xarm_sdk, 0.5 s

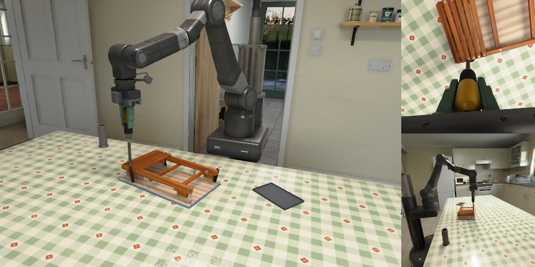R 577 -279 224, -1 0 -100, 41 91 0, 29. Base. Camera 1383 274 504, -90 -32 -31, -34 94 3
arm.set_servo_cartesian([576.6, -279.3, 223.7, -179.9, -0.4, 155.9])
arm.set_gripper_position(226)
base.move(0.0, 0.0, 0.0)

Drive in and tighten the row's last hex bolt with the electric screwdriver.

arm.set_servo_cartesian([578.3, -287.6, 229.2, -180.0, -0.2, 155.9])
arm.set_gripper_position(149)
base.move(0.0, -0.1, 0.0)
